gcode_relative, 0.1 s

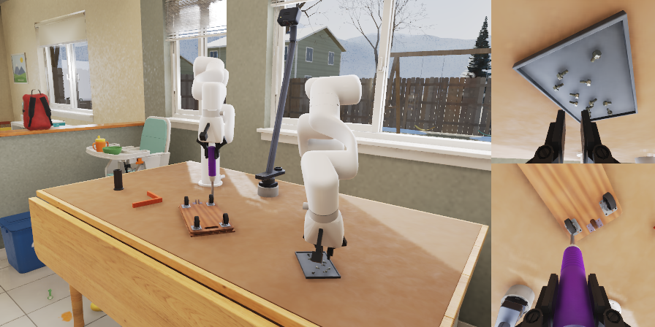R 305 -73 235, -2 -1 -100, 42 -91 0, 32. L 454 529 54, -43 -13 -89, 29 -96 0, 17. Camera 1305 929 500, -76 -62 -21, -64 77 2

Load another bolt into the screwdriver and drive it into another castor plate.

T1 G91 G1 X-0.3 Y-0.1 Z-1.2 A0.0 B0.0 C0.0 S0.0
